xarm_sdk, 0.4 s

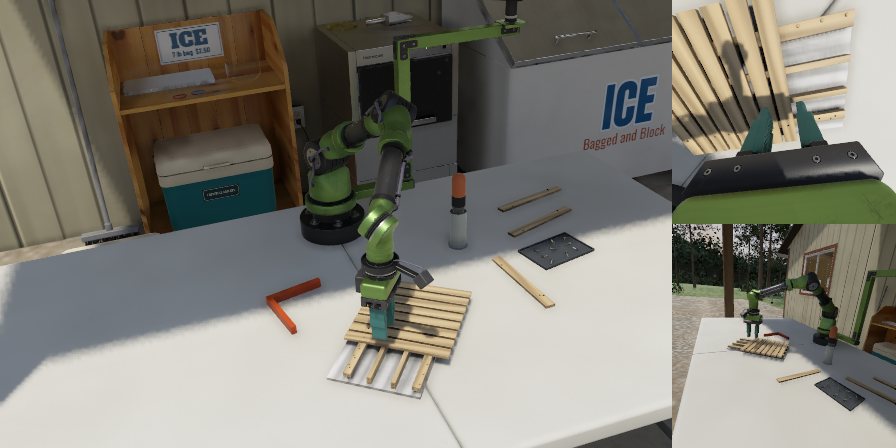R 510 -39 826, 0 0 -100, 79 -61 0, 35. Camera 1477 -346 1622, -85 20 -49, 27 96 -8
arm.set_servo_cartesian([510.3, -39.2, 826.0, 179.8, 0.1, 52.6])
arm.set_gripper_position(317)

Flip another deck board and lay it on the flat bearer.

arm.set_servo_cartesian([520.1, 14.3, 830.4, 179.8, 0.1, 57.1])
